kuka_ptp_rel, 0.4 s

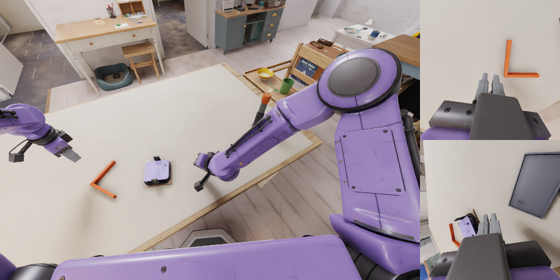R joints 124 7 37 125 13 38 -2, 431 22 71, 49 43 -76, -25 -76 -59, 6. L joints 149 40 -13 92 -18 -59 -34, 468 509 127, -1 0 -100, -63 -78 0, 12. Torso joints 705. Base. Camera 123 -5 652, 59 -5 -80, -8 -100 0

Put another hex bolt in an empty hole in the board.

R: PTP_REL {A1 -8.13, A2 0.13, A3 11.15, A4 -4.07, A5 13.23, A6 10.01, A7 15.40}
R: GRIP(0.0)
